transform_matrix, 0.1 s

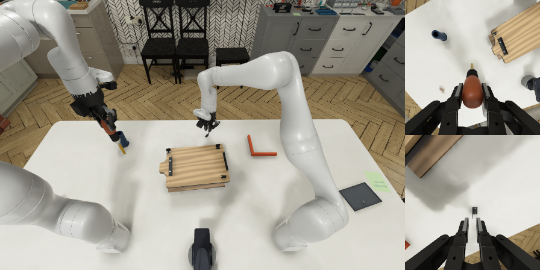R 577 -36 835, -1 0 -100, 53 85 0, 14. L 340 318 1130, 0 -2 -100, -41 -91 2, 34. Camera -84 -1 1581, 63 -1 -77, -1 -100 0
right matrix: -0.847 0.532 -0.005 0.577 0.532 0.847 0.001 -0.036 0.005 -0.002 -1.000 0.835; gripper: 0.014
left matrix: 0.914 -0.407 -0.004 0.340 -0.407 -0.913 -0.018 0.318 0.003 0.018 -1.000 1.130; gripper: 0.034

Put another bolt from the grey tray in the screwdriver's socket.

right matrix: -0.846 0.533 -0.006 0.577 0.533 0.846 0.001 -0.037 0.005 -0.002 -1.000 0.835
left matrix: 0.914 -0.405 -0.004 0.340 -0.405 -0.914 -0.011 0.362 0.000 0.011 -1.000 1.131; gripper: 0.000
